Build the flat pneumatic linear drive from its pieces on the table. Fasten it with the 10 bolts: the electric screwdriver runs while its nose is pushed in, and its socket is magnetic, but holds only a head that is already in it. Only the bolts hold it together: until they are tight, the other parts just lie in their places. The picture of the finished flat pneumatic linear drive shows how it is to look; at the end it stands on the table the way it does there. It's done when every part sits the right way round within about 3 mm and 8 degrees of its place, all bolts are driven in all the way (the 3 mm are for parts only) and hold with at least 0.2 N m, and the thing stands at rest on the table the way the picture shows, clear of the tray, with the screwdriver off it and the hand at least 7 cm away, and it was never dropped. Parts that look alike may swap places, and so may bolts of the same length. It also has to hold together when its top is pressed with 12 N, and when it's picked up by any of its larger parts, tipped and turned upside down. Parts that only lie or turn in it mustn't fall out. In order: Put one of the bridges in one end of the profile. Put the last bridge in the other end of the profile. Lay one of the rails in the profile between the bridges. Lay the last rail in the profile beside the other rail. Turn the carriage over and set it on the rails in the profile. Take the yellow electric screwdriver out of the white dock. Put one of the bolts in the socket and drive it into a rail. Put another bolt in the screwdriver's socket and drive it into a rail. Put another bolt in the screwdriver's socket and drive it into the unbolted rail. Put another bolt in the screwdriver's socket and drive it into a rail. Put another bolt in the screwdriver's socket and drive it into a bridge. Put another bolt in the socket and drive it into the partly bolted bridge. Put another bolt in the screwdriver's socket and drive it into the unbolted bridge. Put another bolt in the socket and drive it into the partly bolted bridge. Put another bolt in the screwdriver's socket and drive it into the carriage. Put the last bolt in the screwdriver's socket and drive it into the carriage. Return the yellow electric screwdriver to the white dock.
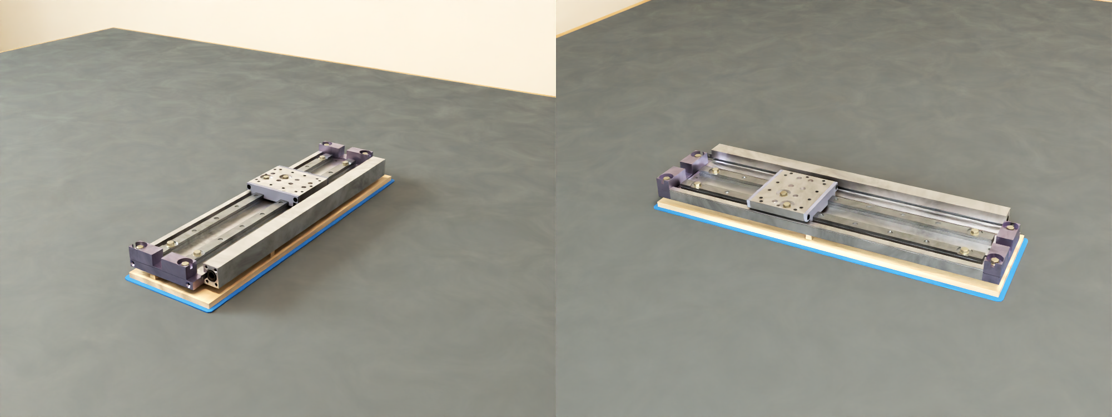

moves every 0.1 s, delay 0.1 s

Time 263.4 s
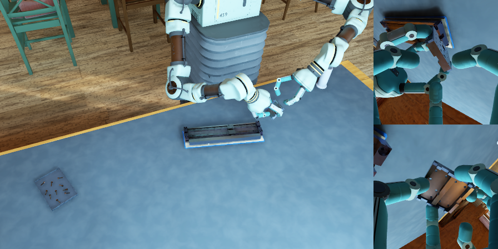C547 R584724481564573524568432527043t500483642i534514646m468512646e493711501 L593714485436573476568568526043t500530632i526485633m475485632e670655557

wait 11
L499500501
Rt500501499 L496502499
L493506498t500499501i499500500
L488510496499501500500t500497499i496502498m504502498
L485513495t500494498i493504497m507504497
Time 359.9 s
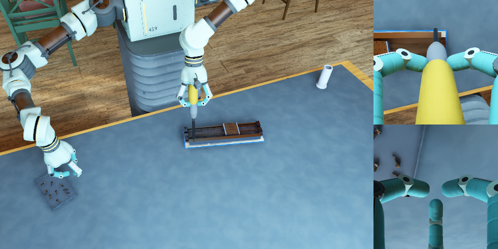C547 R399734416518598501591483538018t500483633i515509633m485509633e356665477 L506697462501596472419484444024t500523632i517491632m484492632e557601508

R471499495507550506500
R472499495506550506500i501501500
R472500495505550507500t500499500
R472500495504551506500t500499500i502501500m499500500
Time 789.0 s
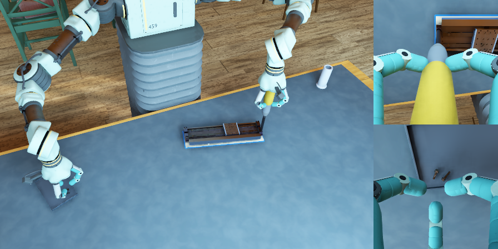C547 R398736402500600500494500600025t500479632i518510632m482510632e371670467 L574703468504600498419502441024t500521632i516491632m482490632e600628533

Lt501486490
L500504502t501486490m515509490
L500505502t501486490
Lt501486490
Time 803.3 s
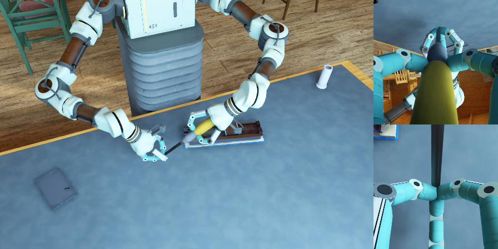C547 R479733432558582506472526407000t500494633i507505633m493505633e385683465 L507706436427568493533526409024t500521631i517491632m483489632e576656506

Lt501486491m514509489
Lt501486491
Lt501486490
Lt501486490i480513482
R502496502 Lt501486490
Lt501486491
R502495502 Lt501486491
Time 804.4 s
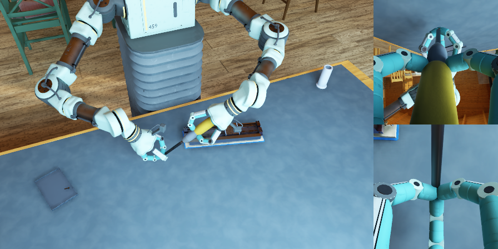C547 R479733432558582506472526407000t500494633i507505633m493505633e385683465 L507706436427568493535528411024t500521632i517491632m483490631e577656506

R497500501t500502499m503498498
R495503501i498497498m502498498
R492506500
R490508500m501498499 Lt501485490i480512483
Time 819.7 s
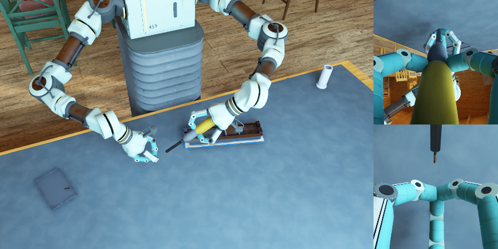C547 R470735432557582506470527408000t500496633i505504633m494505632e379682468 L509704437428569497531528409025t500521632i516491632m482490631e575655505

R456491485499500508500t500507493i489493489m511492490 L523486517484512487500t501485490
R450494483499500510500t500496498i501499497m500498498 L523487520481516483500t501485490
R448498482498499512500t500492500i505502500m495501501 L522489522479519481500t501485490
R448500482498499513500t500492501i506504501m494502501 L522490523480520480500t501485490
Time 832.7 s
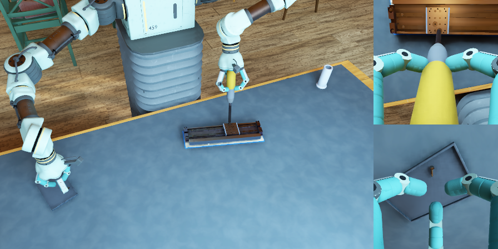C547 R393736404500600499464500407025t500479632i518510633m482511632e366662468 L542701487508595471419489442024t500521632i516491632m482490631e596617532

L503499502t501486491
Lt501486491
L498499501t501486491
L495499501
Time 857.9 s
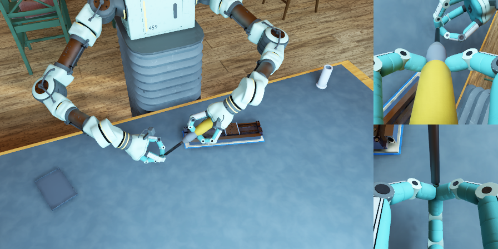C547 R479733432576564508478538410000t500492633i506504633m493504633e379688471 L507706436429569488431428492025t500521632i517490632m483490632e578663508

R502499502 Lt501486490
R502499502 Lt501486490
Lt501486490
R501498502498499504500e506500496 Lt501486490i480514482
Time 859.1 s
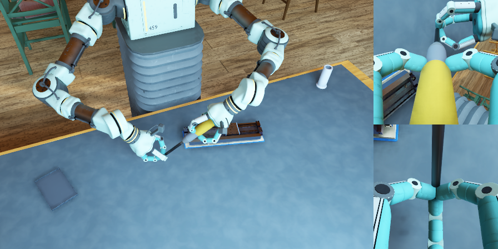C547 R479732432559580505474525407000t500492633i506504633m493504633e383681465 L507706436428569489441431458025t500521632i517490632m483490632e578663508

Rm505497496 L500498502526476504500t501486490
R501497501m505498496 L500498501526476504500t501486490
L500498501526476503500t501486490
R501497502 L500498501526476503500t501486490
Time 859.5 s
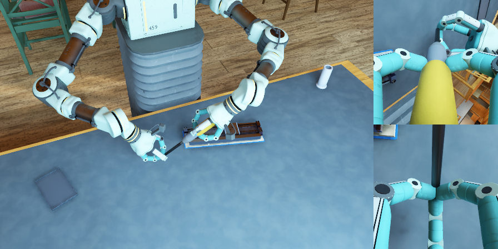C547 R479732432558581505474524407000t500492633i506504633m493504633e384681464 L507706436428569490462449423025t500521632i517490632m483490632e577662508

R501497503i495493495 L499498501525476503500t501486490
L499498502525476504500t501486490
R501497502 L500498501525476504500t501486490
R502497501 L500498501525476503500t501486490
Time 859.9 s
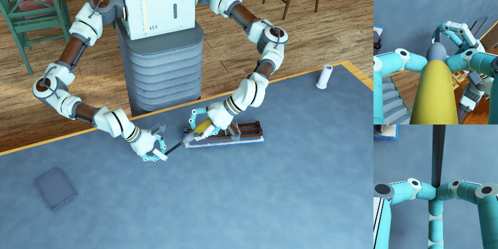C547 R479732432558581505474524407000t500492633i506504633m493504633e384681464 L507706436428569491491477403024t500521632i517490632m483490631e577661507

L500498501524477503500t501486490
R502497501 L499498501523478503500t501486490
R501496502 L499499502521480503500t501486490
R502496502 L499499502517484502500t501486490
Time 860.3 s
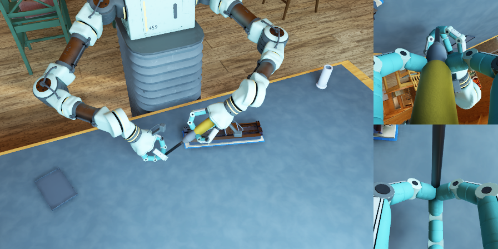C547 R479732432558581505474525407000t500492633i506504633m492504633e384681464 L507706436427568491520508402025t500521632i517490632m483490631e577660507

R502496503 L499499502513488501500t501486490
R503497502 L499499501507493501500t501486490
Lt501486490
L499500502500499500500i480513483
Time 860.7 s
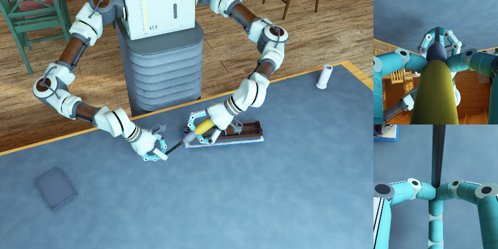C547 R479732432558581505474525407000t500492633i506504634m492504633e384681464 L507705436427568492535527410024t500521632i517490632m483490631e577660507

Lt501486490
Lt501486490
Lt501486490
R502496502t500503497 Lt501486490
Lt501486490
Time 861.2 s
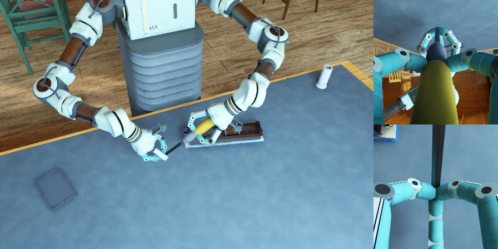C547 R480732432558581505474525407000t500492633i506504633m492504633e384681464 L507705436427568491536527411025t500521632i517490632m483490631e577660507

hold
R502497501
R501498501i496494495m506498497
R500499501t500503498i496495496m505498497 Lt501486490
R499500502i497496497m504499498 Lt501486490
R497501501t500502498i497497497m503499498 Lt501486490
R495503501i498497497 Lt501486490i480514482
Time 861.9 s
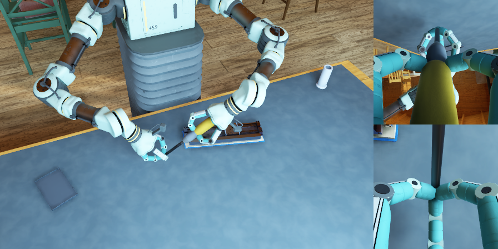C547 R479732432558581505474525407000t500492633i506504633m492504633e384681464 L507706436427568491536527411025t500521632i517490632m483490631e577660507

R492506500t500502499i498497498 Lt501486490
R490509500t500502499i498498498 Lt501486490
R488510499t500501499m502499499 Lt501486490
R490507499i498499499 Lt501486490
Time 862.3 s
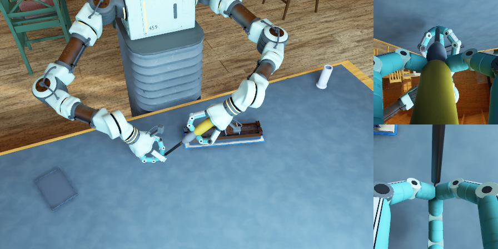C547 R477734431558581505474525407000t500491633i506503633m493504633e383682465 L506706436427568491536527411025t500521632i518490632m483490631e577660507

R495503500 Lt501486490
R499500501 Lt501486490
Lt501486490
Lt501486490
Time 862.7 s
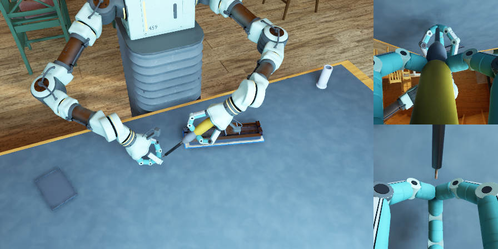C547 R475737431558581505474524407000t500491633i506503633m493504633e381682466 L507706436427568491536527411025t500521632i518490632m483490631e577660507

Lt501486490
Lt501486490
Lt501486490
Lt501486490
Lt501486490
Lt501486490
Lt501486490
Lt501486490
Lt501486490
Lt501486490
Lt501486490
Lt501486490
Lt501486490i480513482
Lt501486490
Lt501486490
Lt501486490
Lt501486490
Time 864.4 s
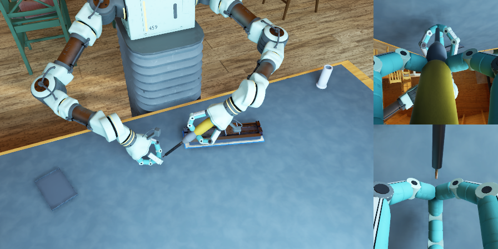C547 R475737431558581505474524407000t500491633i506503633m493504633e381682466 L507706436427568491536527411025t500521632i518490632m483490631e577660507

Lt501486490
Rt500502499i497499498 Lt501486490
R498496500t500506496i492496494m508496494 L503495502t501486490
R494492499t500511493i486492488m514493489 L507492503499501499500t501486490
R487486497502504502500t500512491i483491485m517491485 L513488506496503497500t501486490
R480482496505509504500t500514488i480489480m520489480 L518485511493506494500t501486490
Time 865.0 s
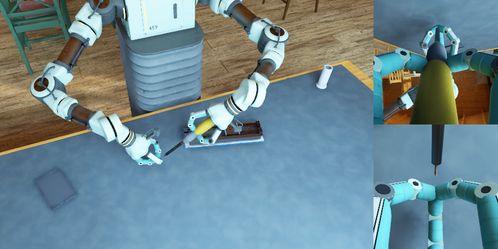C547 R474736430558581505474525407000t500493632i506502633m493503633e381682466 L508705436427568491536526410025t500521632i518490632m483490631e577660507

R474478496509517508500t500511490i483491484m516491484 L522484516488510489500t501486490
R471477497514524511500t500506496i491495493m509495493 L525485520483514485500t501486490
R471477499516531514500t500493500i506504499m496503499 L524488521481517482500t501486490
R472479499517536516500t500496501i504503500m498502500 L523489522480519480500t501486490
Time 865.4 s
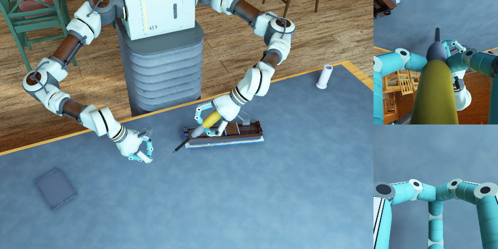C547 R465729429552585504456531416000t500494632i505502632m494503632e376676466 L515701440435575489528510404025t500521632i518490632m483490631e584653512

R472480499516539517500t500490502i509506501m493505501 L521491522482520479500t501486490
R472480499515540517500t500497501i503502501m497502501 L521491522482521479500t501486490
R471480500513541517500t500491500i508505500m491505500 L522491522484522479500t501486490
R472480499512542517500t500498500i502501500m498501500 L523491522485523478500t501486490
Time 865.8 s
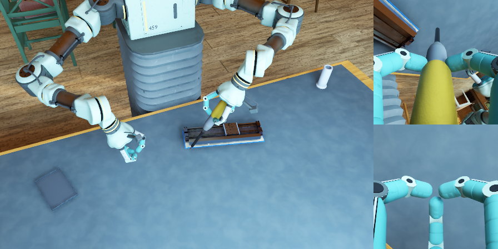C547 R454723428536593501418532453011t500486633i512507632m489507633e374668465 L524698448452586483502482402025t500521632i517490632m483490631e590644517

R472479498509543517500t500492500i508504500m492504500 L523491522487523477500t501486490
R473480498507543516500t500499500i502501500m498501500 L522491522489523477500t501486490
R475481499504540515500t500492500i508505500m492504500 L521491521491524477500t501486490
R477484500503536514500t500499500i501501500m499500500 L522491521492525477500t501486490
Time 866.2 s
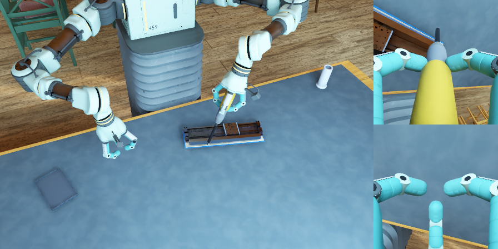C547 R443716427516599500402516507025t500479633i518510632m482510632e373662463 L532696455472594478467469411025t500521632i517490632m483490631e594634523

R482487500502528511500t500494500i506503500m494503500 L522492521494525477500t501486490
R487490501501520508500 L522493521495524477500t501486490e498472508
R494494501500511504500t500496500 L519497518496521479500t501486490
L515502515498517483500t501486490i480513482
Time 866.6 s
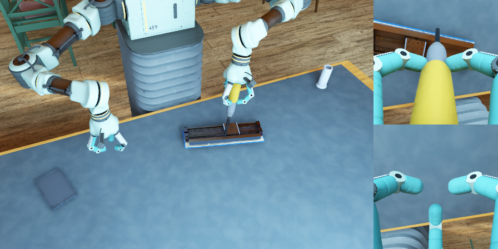C547 R436711426502600500410502544036t500474633i523513632m477513633e374658462 L541694462493597475434477429025t500521632i517490632m483490631e594624527

R500498501 L510506511499511488500
R500498501 L505508507500507493500t501486490
L502506504t501486490i479514481
Lt501486490
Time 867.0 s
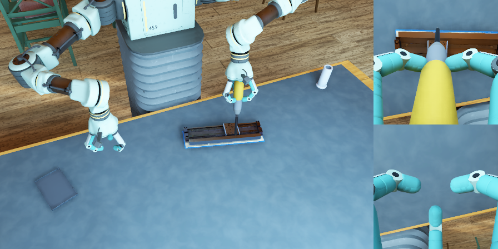C547 R435711426500600500412501548040t500472633i524514632m476514633e374657462 L546696466505596473419488442025t500521632i517490632m483490631e594620528

Li480514482
Lt501486490
Lt501486490
Lt501486490
Lt501486490
Lt501486490
Lt501486490
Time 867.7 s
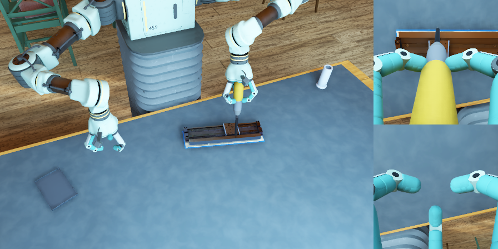C547 R435711426500600500412501548040t500472633i524514632m476514633e374657462 L546697467506596473419489443024t500521632i517490632m483490631e594621527

Lt501486490
Lt501486490
Lt501486490
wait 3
Lm515507490
hold
Lt501486490
Lt501486490
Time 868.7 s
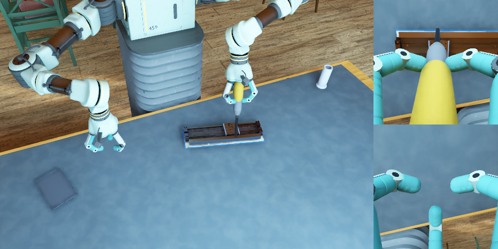C547 R435711426500600500412501548040t500472633i524514632m476514633e374657462 L546697467506596473419489443025t500521632i517490632m483490632e594621527

Lt501486490
Lt501486490
Lt501486490
Lt501486490
Lt501486490
Lt501486490
Lt501486490
Lt501486490
Lt501486490
Lt501486490
Lt501486490
L500499508t501486490
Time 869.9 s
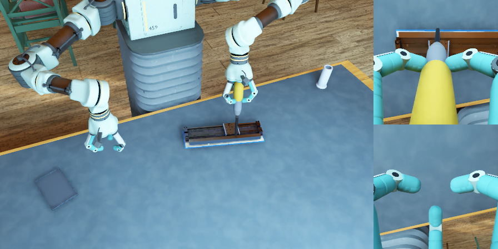C547 R435711426500600500412501548040t500472633i524514632m476514633e374657462 L546697467506596473419489443025t500521632i517490632m483490632e594621527

L500499517t501486490
L498499530499500500500t501486490
L497499542t501486490
L496501542t501486490
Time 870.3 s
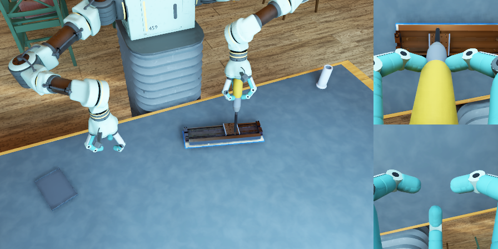C547 R435711426500600500412501548040t500472633i524514632m476514633e374657462 L546698473506596472419488443025t500521632i517490632m483490632e596621530

L498505533t501486490
L498506518t501486490
L499506507t501486490
Lt501486490
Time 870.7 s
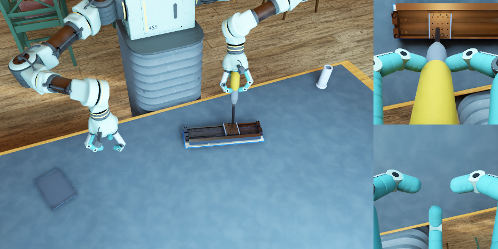C547 R435711426500600500412501548040t500472633i524514632m476514633e374657462 L545700484506596472419488443024t500521632i517490632m483490632e599622535

L500500501t501486490
Lt501486490
Lt501486490
Lt501486490
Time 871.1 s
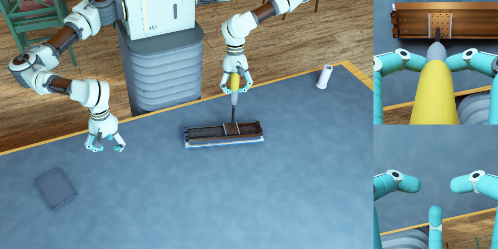C547 R435711426500600500412501548040t500472633i524514632m476514633e374657462 L545701484506596472419488443024t500521632i517490632m483490632e599622535

Lt501486490
Lt501486490
L500499500t501486490
L500500500t501486490
L501500500t501486490m515507489
L502500501t501486490
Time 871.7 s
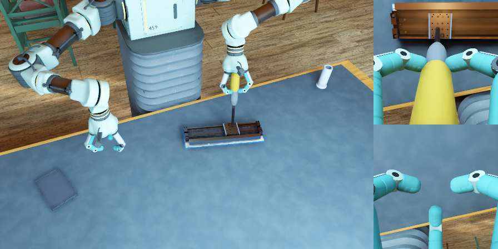C547 R435711426500600500412501548040t500472633i524514632m476514633e374657462 L545701483506596472419488443024t500521632i517490632m483490632e599623534

L503499502500499500500t501486490
L502499502t501486490
L499499502t501486490
L495499501t501486490
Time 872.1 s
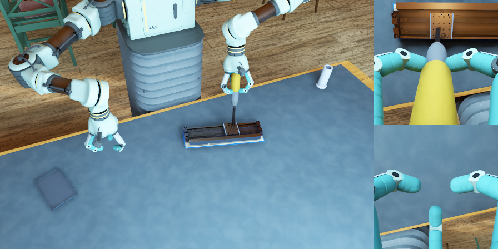C547 R435711426500600500412501548040t500472633i524514632m476514633e374657462 L546701483506596472419488442024t500521632i517490632m483490632e599623535

L494499502t501486491
Li481513483
L500498503t501486490
L505498503i480514483
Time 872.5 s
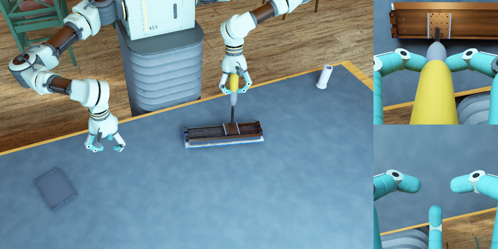C547 R435711426500600500412501548040t500472633i524514632m476514633e374657462 L544701484506596472419488442025t500521632i517490632m483489632e599623534

L506499503t501486490
Lt501486490
L499499502t501486491i480514482
L495499502t501486491
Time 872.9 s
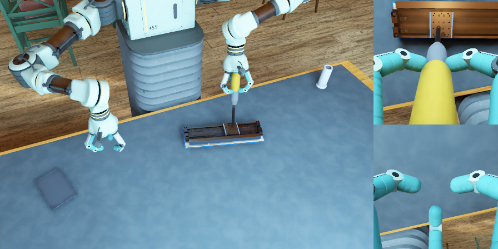C547 R435711426500600500412501548040t500472633i524514632m476514633e374657462 L545701484505596472419488442024t500521632i517490632m483490632e600623535

Lt501486490
L496498502t501486490
L500497502t501486490i481513483
L502498503t501486490
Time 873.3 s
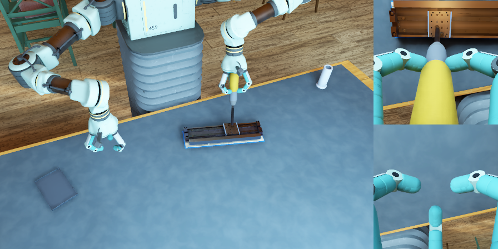C547 R435711426500600500412501548040t500472633i524514632m476514633e374657462 L544702484506596473419488442025t500521632i517490632m483489632e599623534

hold
Lt501486490i480514482
L501498498503500500500t501486490
L501497492507500500500t501486490
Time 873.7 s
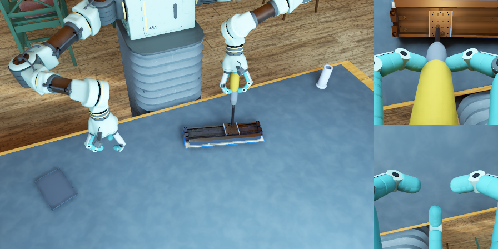C547 R435711426500600500412501548040t500472633i524514632m476514633e374657462 L545702485506596472419488442025t500521632i517490632m483489632e599623535

L501496487510500501500i480513483
L501496484511500501500t501486490
L502497484511500501500t501486490
L502497484511500501500t501486490
